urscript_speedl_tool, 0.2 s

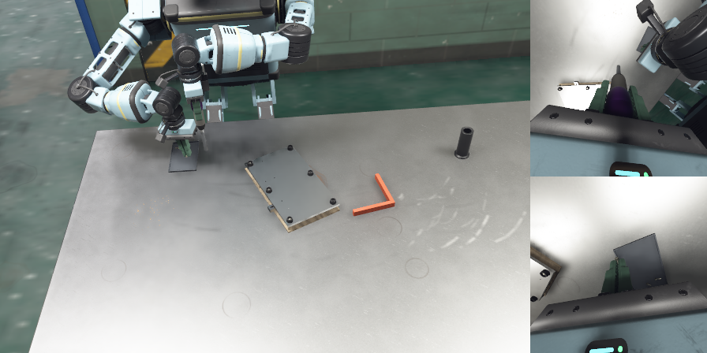R -351 1207 1332, 12 99 -3, -98 12 18, 2. L -273 990 1265, 0 100 0, -19 0 98, 34. Base. Camera 1287, -5 71 70, 100 8 0

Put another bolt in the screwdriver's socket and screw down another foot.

speedl(in_tool([0.015, -0.024, -0.019, 0.58, 0.09, -1.26]), a=5) # right
rq_move(244) # right
speedl(in_tool([0.000, 0.000, 0.000, 0.00, 0.00, 0.00]), a=5) # left
rq_move(254) # left
set_base([0.000, 0.000, 0.00])
